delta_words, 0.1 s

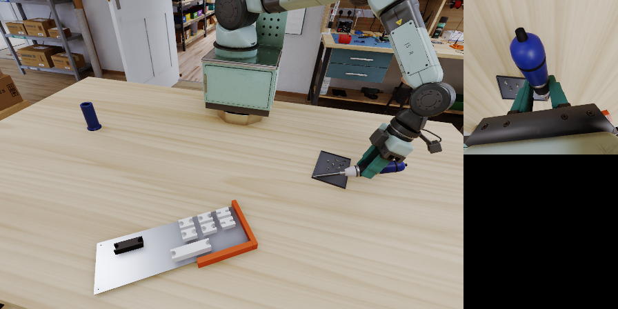R 386 432 510, -29 96 4, -12 1 -99, 32. Camera 1247, 2 61 79, 100 -3 0

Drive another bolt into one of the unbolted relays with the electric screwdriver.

R left 4 down 1 tipright 1 close 32
